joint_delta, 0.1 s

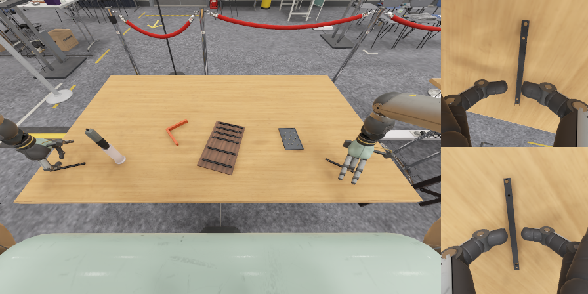R joints 102 62 -133 73 -73 10 -46, 449 -590 29, -20 -12 -97, -82 56 10, 16, tips 0 -18 129, 23 101 131, 0 16 131, -23 103 129. L joints 86 67 -109 39 -71 17 80, 464 729 43, 5 1 -100, -97 -24 -5, 16, tips 0 17 129, 23 -102 129, 0 -16 130, -23 -102 129. Torso joints 685. Base. Head 0 55. Camera 126 1 640, 57 0 -82, 0 -100 0

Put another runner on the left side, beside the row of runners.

R498500500500503499501500t500500500i500502498m500499500r500500500 L476501501502523508518499t500500500i500500500m500500500r500501500 T502 B500500500
